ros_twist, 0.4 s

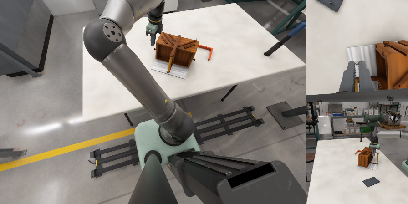R 553 -28 195, 6 7 -100, 78 -63 0, 6. Base. Camera -10 134 621, 39 -11 -91, -28 -96 0

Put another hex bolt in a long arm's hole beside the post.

twist: {linear: {x: -0.059, y: -0.182, z: 0.042}, angular: {x: 0.43, y: -0.49, z: -0.77}}
gripper: {position: 0.000}
cmd_vel: {linear: {x: 0.000, y: 0.000}, angular: {z: 0.000}}
